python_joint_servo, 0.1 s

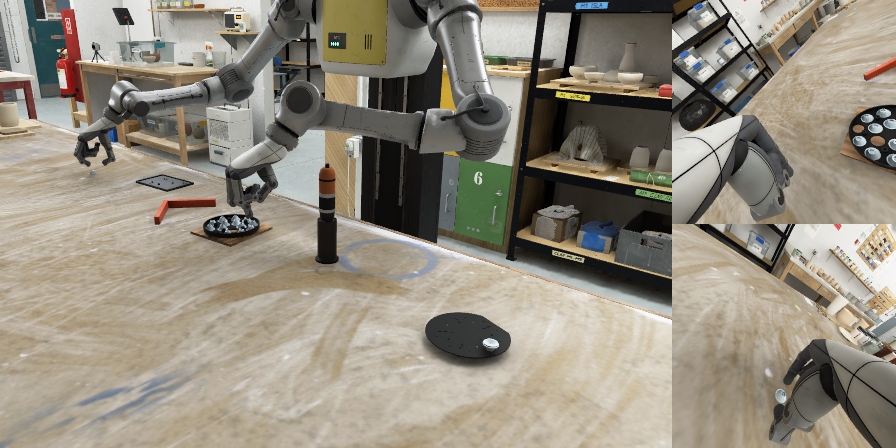R joints 0 49 1 83 33 -51 26, 526 -690 32, 1 -1 -100, 89 -45 2, 18, tips 16 27 122, 18 75 123, 6 47 80, -11 44 71. L joints 29 42 -47 113 28 -67 37, 609 162 104, 0 0 -100, -91 42 0, 0, tips 22 -48 87, 19 -51 134, 7 -48 80, -11 -43 71. Torso joints 782. Base. Camera 1237 966 457, -69 -63 -35, -68 74 1
right.servo_j([-0.005, 0.860, 0.024, 1.450, 0.582, -0.892, 0.458])
right.gripper.move(0.018)
right.move_thumb(0.016, 0.027, 0.122)
right.move_index(0.018, 0.075, 0.123)
right.move_middle(0.006, 0.047, 0.080)
right.move_ring(-0.011, 0.044, 0.071)
left.servo_j([0.508, 0.729, -0.824, 1.971, 0.491, -1.162, 0.651])
left.gripper.move(0.000)
left.move_thumb(0.022, -0.048, 0.087)
left.move_index(0.019, -0.051, 0.134)
left.move_middle(0.007, -0.048, 0.080)
left.move_ring(-0.011, -0.043, 0.071)
torso.move(0.782)
base.move(0.000, 0.000, 0.000)

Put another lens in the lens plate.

right.servo_j([0.006, 0.858, 0.018, 1.424, 0.588, -0.879, 0.446])
right.move_middle(0.006, 0.048, 0.080)
left.move_index(0.018, -0.052, 0.135)
left.move_middle(0.007, -0.047, 0.080)
left.move_ring(-0.010, -0.043, 0.071)
